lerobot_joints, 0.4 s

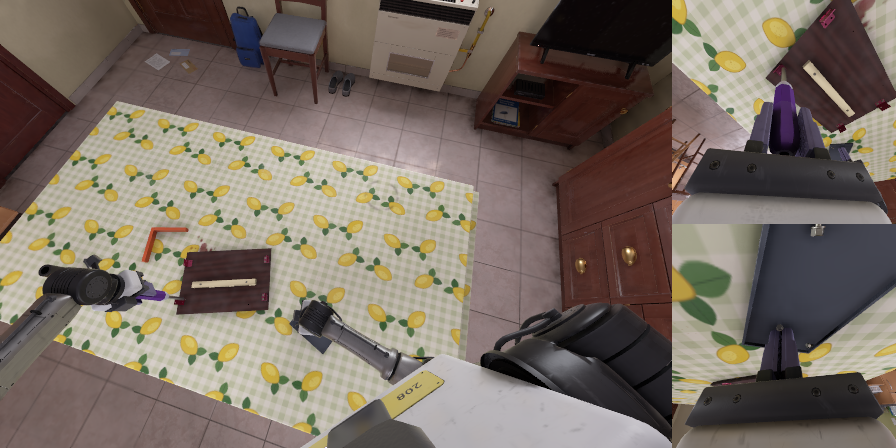R joints -16 -9 -33 92 -9 -68 155, 262 63 20, 17 24 -96, -82 57 0, 2. L joints 69 57 -99 86 79 -63 39, 513 405 203, 1 1 -100, 12 -99 0, 29. Torso joints 514. Base. Camera 209 -26 877, 32 -17 -93, -48 -88 0
{"right_j1.pos": -15.7, "right_j2.pos": -9.3, "right_j3.pos": -32.9, "right_j4.pos": 91.8, "right_j5.pos": -9.0, "right_j6.pos": -67.9, "right_j7.pos": 155.2, "right_grip.pos": 2, "left_j1.pos": 69.3, "left_j2.pos": 57.2, "left_j3.pos": -99.1, "left_j4.pos": 86.2, "left_j5.pos": 78.9, "left_j6.pos": -63.1, "left_j7.pos": 39.5, "left_grip.pos": 30, "t1.pos": 514.1, "forward.pos": 0.0, "left.pos": 0.0, "turn_left.pos": 0.0}

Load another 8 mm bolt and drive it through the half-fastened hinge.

{"right_j1.pos": -15.7, "right_j2.pos": -9.2, "right_j3.pos": -32.9, "right_j4.pos": 91.6, "right_j5.pos": -8.9, "right_j6.pos": -67.6, "right_j7.pos": 155.2, "right_grip.pos": 0, "left_j1.pos": 68.9, "left_j2.pos": 57.2, "left_j3.pos": -99.1, "left_j4.pos": 86.2, "left_j5.pos": 78.8, "left_j6.pos": -62.4, "left_j7.pos": 39.6, "left_grip.pos": 0, "t1.pos": 513.7, "forward.pos": 0.1, "left.pos": 0.1, "turn_left.pos": 0.0}
